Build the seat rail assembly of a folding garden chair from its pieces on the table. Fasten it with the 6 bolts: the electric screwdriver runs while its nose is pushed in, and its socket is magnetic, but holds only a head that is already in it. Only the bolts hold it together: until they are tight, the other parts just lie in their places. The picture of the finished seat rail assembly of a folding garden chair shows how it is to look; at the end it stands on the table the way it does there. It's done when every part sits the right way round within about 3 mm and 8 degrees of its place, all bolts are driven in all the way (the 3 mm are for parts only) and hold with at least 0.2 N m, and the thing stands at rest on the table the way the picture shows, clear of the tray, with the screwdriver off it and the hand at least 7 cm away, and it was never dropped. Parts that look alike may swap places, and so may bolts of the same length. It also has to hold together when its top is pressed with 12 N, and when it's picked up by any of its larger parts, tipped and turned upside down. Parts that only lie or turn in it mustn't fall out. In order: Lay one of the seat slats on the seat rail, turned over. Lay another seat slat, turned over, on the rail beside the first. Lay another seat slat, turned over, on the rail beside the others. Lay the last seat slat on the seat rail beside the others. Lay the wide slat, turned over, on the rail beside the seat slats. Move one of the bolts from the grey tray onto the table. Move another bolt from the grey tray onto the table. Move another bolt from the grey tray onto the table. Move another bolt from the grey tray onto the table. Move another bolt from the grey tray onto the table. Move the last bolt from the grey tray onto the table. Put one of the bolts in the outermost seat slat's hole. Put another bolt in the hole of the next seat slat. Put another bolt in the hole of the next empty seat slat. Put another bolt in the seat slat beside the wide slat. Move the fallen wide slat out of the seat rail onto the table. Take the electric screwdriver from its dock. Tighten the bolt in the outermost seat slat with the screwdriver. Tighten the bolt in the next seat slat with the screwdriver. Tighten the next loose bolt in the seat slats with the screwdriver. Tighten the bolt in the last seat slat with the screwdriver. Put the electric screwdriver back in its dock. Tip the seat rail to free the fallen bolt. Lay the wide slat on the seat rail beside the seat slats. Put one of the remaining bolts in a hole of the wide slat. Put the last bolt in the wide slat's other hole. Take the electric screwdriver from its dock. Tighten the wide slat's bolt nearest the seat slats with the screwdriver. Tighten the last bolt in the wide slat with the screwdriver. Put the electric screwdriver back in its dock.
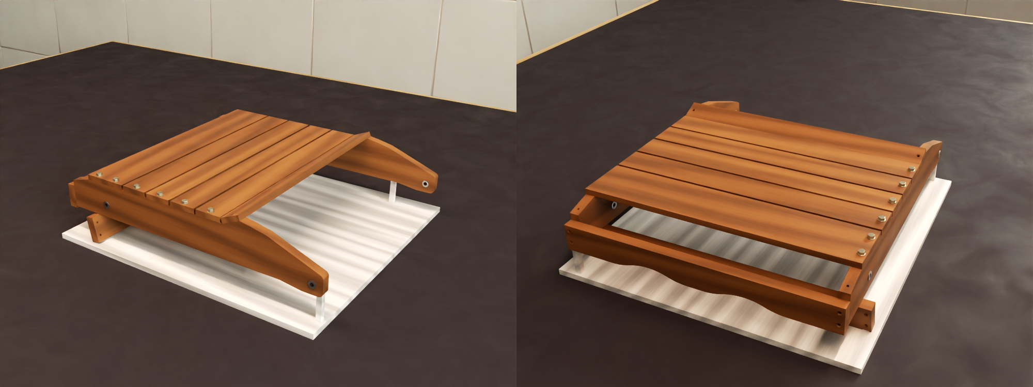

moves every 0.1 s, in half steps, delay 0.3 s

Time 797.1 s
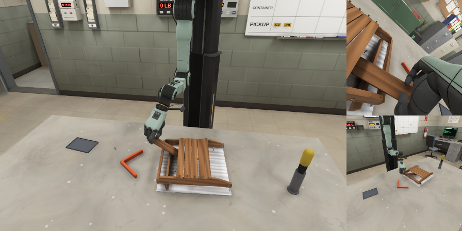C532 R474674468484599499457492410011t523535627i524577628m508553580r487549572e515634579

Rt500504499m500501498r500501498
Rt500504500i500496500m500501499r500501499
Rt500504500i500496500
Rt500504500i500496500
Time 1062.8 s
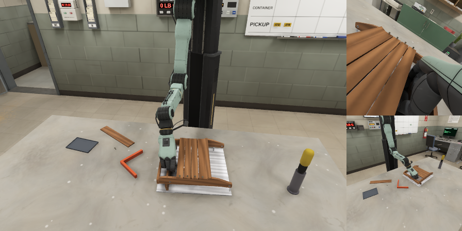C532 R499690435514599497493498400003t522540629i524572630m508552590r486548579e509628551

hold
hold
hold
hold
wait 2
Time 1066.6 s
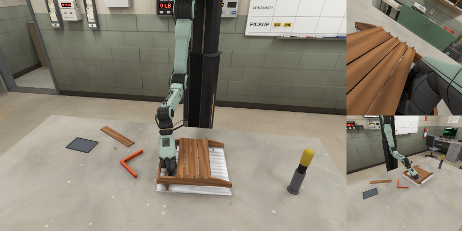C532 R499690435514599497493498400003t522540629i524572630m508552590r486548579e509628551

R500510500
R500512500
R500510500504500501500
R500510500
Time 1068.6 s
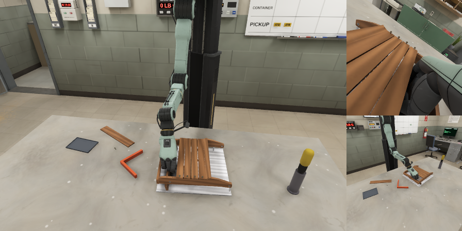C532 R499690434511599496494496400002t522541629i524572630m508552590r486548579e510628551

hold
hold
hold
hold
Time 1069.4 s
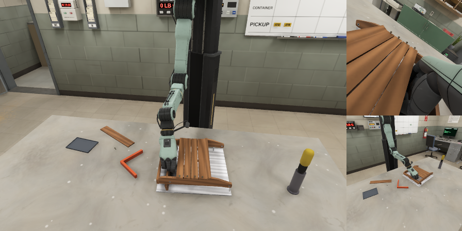C532 R499691435511599496494496400002t522541629i524572630m508552590r486548579e510628551

hold
hold
hold
R500502500500500500500
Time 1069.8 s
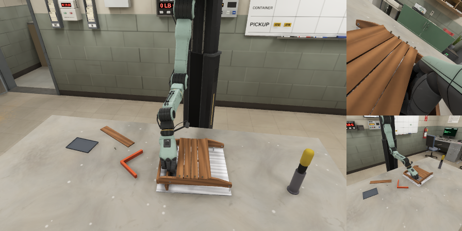C532 R499691435511599496494497400002t522541629i524572630m508552590r486548579e510628551

hold
hold
hold
hold
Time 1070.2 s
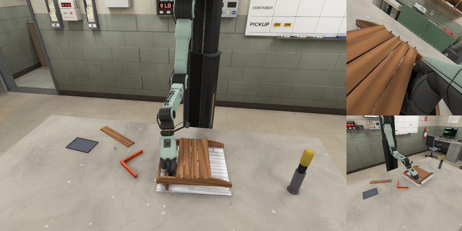C532 R499691434510599497494497400002t522541629i524572630m508552590r486548579e510628551

hold
hold
hold
hold
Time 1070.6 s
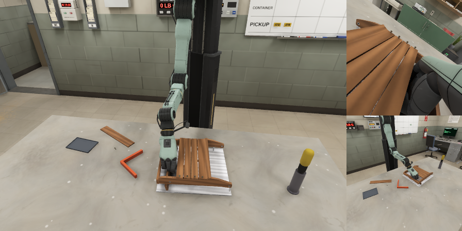C532 R499691435510599497494497400002t522541629i524572630m508552590r486548579e510628551

hold
hold
hold
hold
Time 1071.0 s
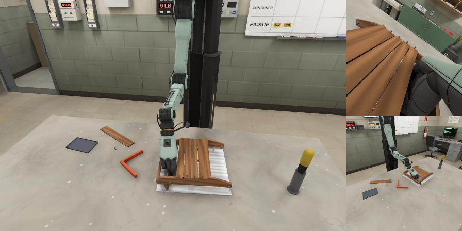C532 R499691435510599496494497400002t522541629i524572630m508552590r486548579e510628551

hold
hold
hold
R498504499
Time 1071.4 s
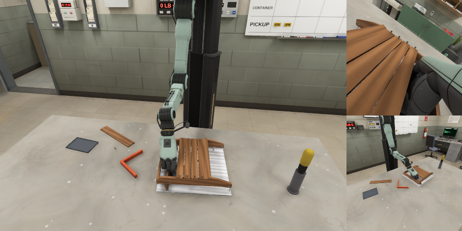C532 R499691434510599496494497400002t522541629i524572630m508552590r486548579e510628551

hold
hold
hold
hold
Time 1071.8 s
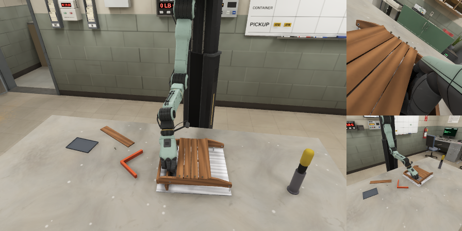C532 R499690434510599496494496400002t522541629i524572630m508552590r486548579e510628551

hold
R500498500501500498500
R499500502504500495500
R496492499502502494500
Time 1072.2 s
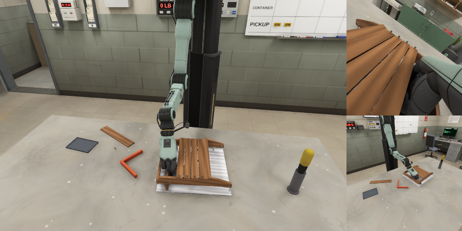C532 R499691434510599496494497400002t522541629i524572630m508552590r486548579e510628551

R496484499502502491500
R496480502502500488500
R496474502499500489500t500499499
R496468502499500489500t500496500i500504500
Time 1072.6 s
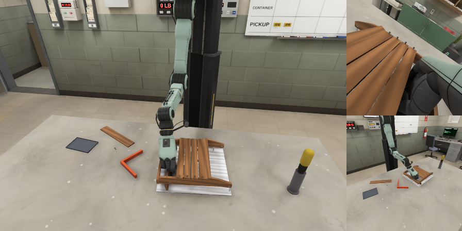C532 R498689435513599498493499400002t522541629i524572630m508552590r486548579e509627550

R495464503499500489500t500492501i499507500
R490458510500500490500t500491502i499508500
R489454520501500493500t500494501
R490450525t500498499
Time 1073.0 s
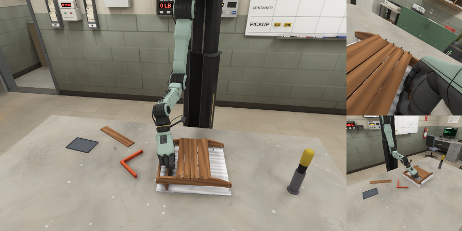C532 R498683435522598497493499400006t522539629i524574630m508552590r486548579e508627550

R489450530
R489458527t500500499
R491472518
R495484509
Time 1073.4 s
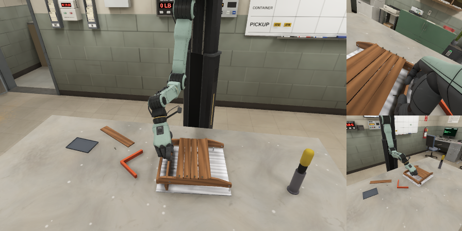C532 R496673440526597497493498400016t522532629i523581630m508552590r486548579e507628553

hold
hold
hold
hold
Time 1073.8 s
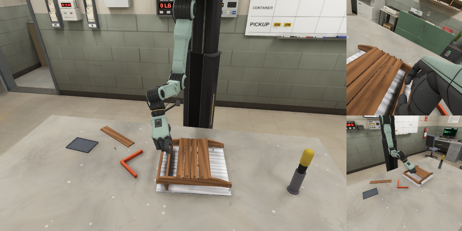C532 R494667443526597497493499400016t522532629i523581630m508552590r486548579e506629555

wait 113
R499500502500498500500
R500500503500492500500
R505500504499486502500
R511500509498472506500
R516500515498458509500
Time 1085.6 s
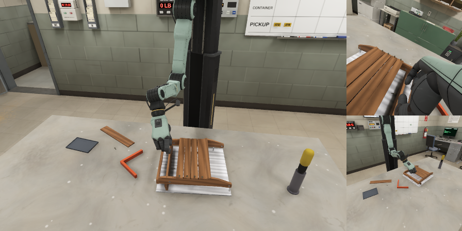C532 R494667443526597497494499400016t522532629i523581630m508552590r486548579e506629555

R518500519500450510500
R521502522500444510500
R522500520498442512500
R522500523498442512500
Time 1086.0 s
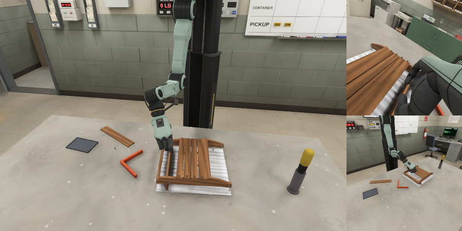C532 R496667445522598501515498401016t522532629i523581630m508552590r486548579e505628554

R522500523500440510500
R522500523500440510500
R522500523500442510500
R522502523500442510500
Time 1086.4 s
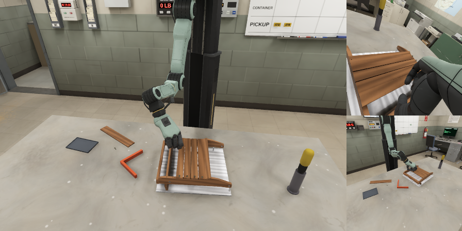C532 R501667450511599507556500417016t522532629i523581630m508552590r486548579e504627549

R522502523498442512500
R521500522498444512500
R519500521501452508500
R515500517501462506500
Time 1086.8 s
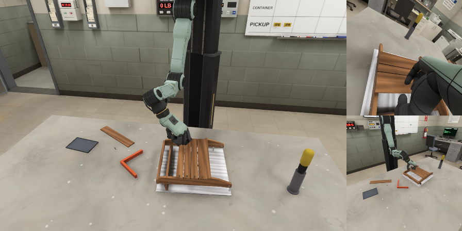C532 R505668455499600508587504450016t522532629i523581630m508552590r486548579e503624544

R508500512501472506500
R505500507499484504500
R505500504502492501500
hold
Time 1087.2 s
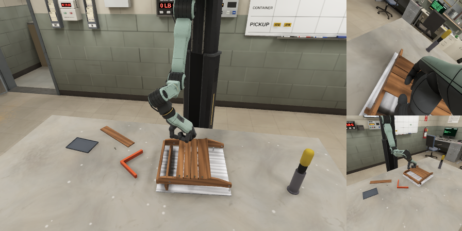C532 R509668459490599504598510485016t522532629i523581630m508552590r486548579e505622540

R500500500500500500500
hold
hold
hold
